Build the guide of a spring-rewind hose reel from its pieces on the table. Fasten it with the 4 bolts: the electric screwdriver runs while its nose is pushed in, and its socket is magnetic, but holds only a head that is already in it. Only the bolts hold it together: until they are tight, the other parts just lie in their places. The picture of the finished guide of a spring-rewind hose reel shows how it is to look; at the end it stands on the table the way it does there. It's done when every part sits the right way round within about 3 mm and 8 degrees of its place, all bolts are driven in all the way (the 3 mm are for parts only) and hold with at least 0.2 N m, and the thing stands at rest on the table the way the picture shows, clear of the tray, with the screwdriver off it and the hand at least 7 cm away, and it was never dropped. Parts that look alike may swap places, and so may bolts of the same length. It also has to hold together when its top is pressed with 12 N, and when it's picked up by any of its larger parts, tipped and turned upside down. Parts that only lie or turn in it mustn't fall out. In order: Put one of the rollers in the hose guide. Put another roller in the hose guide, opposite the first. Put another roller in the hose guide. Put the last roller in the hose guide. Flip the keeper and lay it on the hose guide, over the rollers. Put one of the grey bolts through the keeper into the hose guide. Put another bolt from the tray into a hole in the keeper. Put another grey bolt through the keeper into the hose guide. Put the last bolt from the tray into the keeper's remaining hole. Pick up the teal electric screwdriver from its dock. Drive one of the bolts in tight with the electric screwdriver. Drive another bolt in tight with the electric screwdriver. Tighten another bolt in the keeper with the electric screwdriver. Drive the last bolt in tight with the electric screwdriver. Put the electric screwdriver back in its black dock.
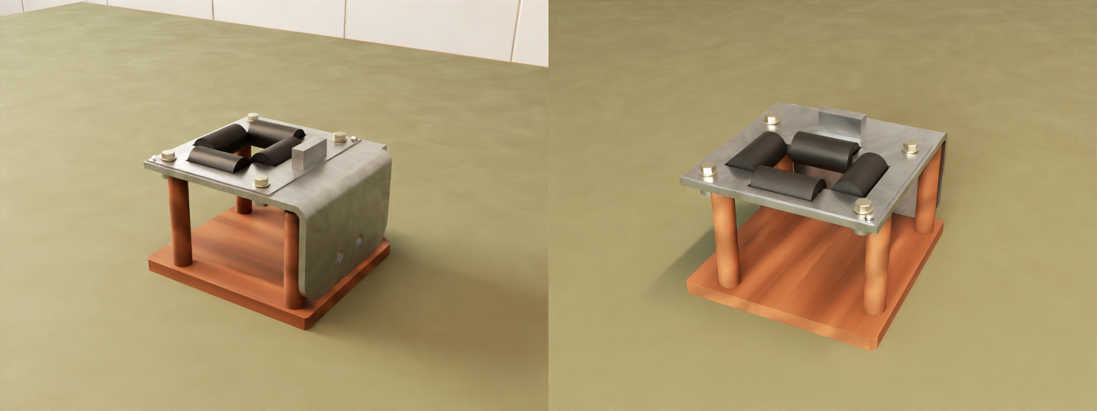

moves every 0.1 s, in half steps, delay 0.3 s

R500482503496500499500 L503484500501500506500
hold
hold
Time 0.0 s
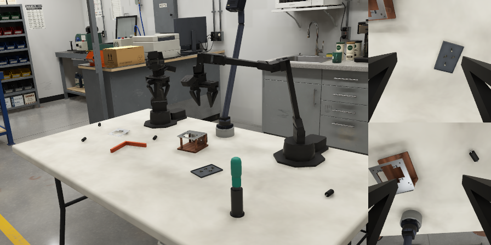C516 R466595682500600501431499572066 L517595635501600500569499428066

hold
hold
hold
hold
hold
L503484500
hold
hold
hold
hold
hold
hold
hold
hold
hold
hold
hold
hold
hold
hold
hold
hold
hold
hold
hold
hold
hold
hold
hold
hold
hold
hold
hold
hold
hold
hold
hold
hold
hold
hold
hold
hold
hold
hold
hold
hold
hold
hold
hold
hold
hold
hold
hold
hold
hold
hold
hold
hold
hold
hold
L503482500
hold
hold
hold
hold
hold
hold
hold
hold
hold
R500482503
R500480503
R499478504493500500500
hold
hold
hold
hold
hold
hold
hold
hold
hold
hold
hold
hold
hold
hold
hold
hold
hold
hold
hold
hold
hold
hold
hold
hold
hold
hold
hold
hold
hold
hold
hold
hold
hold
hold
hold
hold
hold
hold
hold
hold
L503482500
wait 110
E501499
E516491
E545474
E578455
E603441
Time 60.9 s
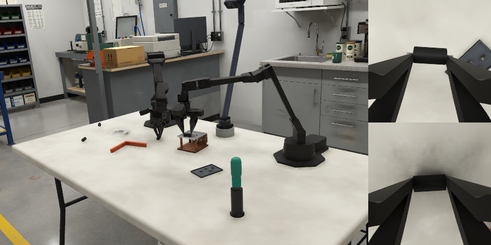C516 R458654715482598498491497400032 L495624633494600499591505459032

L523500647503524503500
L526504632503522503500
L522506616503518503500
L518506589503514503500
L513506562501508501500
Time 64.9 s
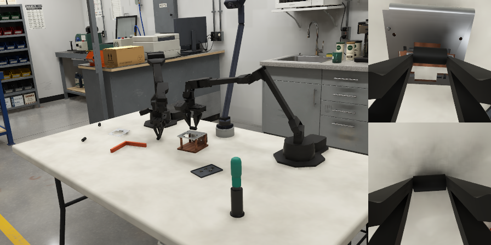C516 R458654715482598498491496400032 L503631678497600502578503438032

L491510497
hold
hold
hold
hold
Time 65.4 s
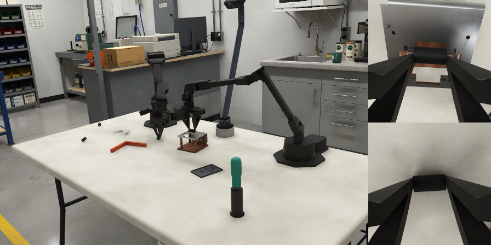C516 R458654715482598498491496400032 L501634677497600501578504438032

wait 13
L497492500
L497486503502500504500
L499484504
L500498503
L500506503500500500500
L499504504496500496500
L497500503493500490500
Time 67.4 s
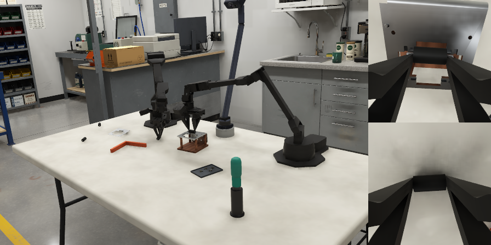C516 R458654715482598498491496400032 L501635677496600501578504438032

L496494504491500489500
L494492506491500492500
L493492507496500496500
L493486507499500501500
L492470503504500507500
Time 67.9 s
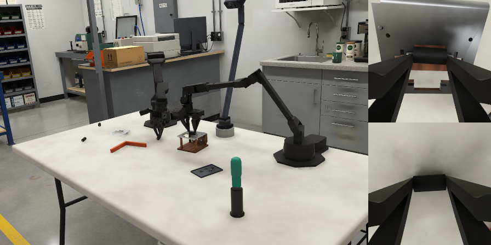C516 R458654715482598498491496400032 L501637677501600498578498438032

L492460500507500513500
L494460500510500518500
L494460500513500521500
L494458500515500522500
L496458502513500521500
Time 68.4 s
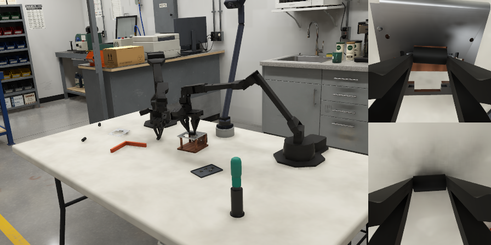C516 R458654715482598498491496400032 L501638677504600496578494438032

L496458502510500518500
hold
hold
hold
hold
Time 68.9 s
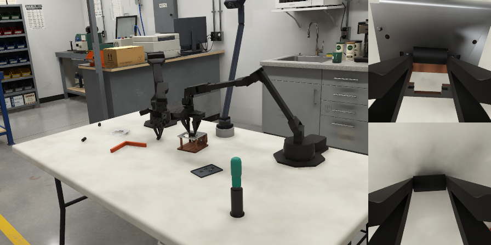C516 R458654715482598498491496400032 L501639677497600501578503438032

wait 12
R501498499499500499500 L496460502504500510514
R500492494496500499500 L494466503504500507509
R500490494 L494470503503500506500
hold
L493460502503500508500
L492444503504500510500
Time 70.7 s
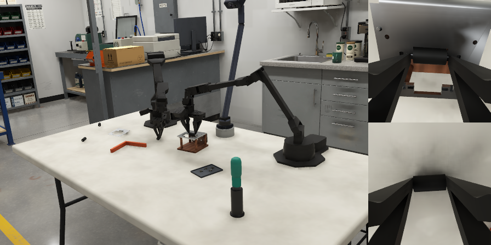C516 R458654715481598498491496400032 L501639677496600501578504438041

R500482492494500500500 L492428500506502511500
R503470489493500499500 L494416494
R505454486490502499500 L498408479505506513521
R508436480490506499500 L502402460503510511500
R512414473487512499500 L508400436502518510500
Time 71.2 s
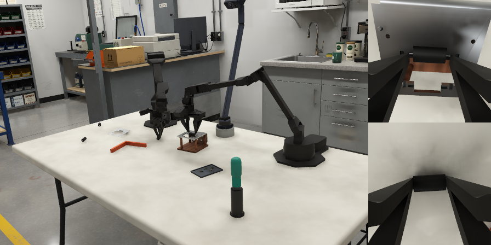C516 R458654715482598498491496400032 L501638677497600501578503438041

R515394467486518497500 L521402409500524508500
R517384459486528497500 L530406390500528508500
R523380450487538499500 L537410380500532511500
R530384440487552496500 L544418379500534511500
R537388430483564495500 L550424381499536510500
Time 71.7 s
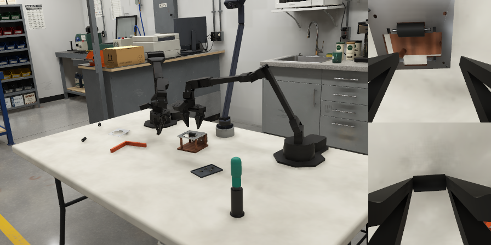C516 R459645712481598498484495401032 L503628667497600501571503429062

R548408418480578492500 L553430384499536510500
R562432407481590491500 L560436386499536510500
R574452399480600489500 L570442387497536509500
R584466395480608486500 L581446389497536509500
R591478393480614486500 L588452393497538509500
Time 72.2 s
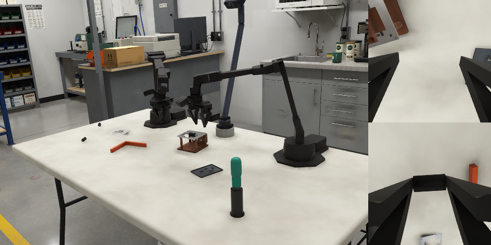C516 R463627702482598497450488414032 L511620647497600500552502415062

R595488395480616483500 L594458399497538509500
R595502403483616483500 L593466412499536507500
R596514414484614482500 L586472425499532507500
R590524429487604485500 L572476442499526507500
R581530442490588485500 L556480459499518507500
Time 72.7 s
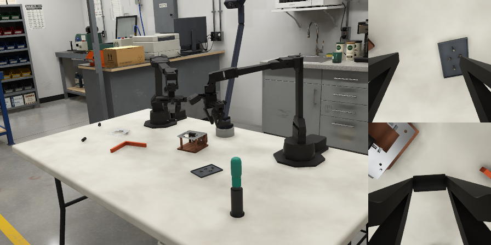C516 R480621681488599495402487483032 L527615624497600500524500403062

R565528455491566489500 L538482475499510507500
R546520466493544490500 L522484488
R529510478494526494500
hold
hold
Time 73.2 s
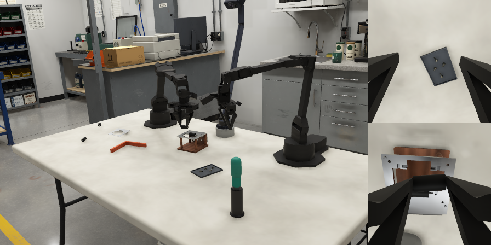C516 R494627669493600495410496544032 L539614615498600500510500400062

hold
hold
hold
hold
hold
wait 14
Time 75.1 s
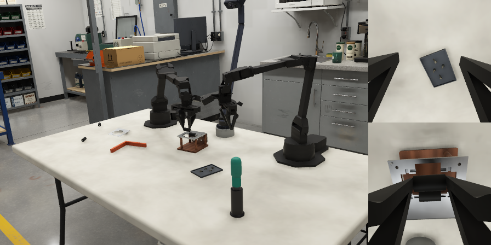C516 R497630667494600495416498554032 L540614614498600500509500400062

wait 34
R504490496
R501498496497500500500
R500508494497502500500
R498518493499502501500
R498524493
R498522493
R497514494
hold
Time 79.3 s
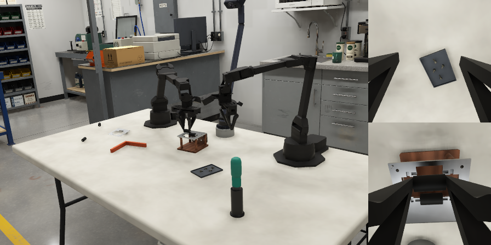C516 R497632666494600495416498554032 L540614614498600500509500400062

hold
hold
R497496497
hold
hold
hold
